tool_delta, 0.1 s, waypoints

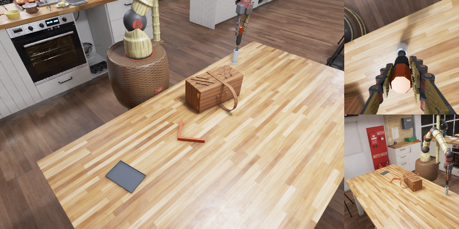R 435 596 1465, -1 100 0, 92 1 39, 32. Base. Camera 1587, -2 67 74, 100 2 0

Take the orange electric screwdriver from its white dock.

R495497457500500500468 B500499500
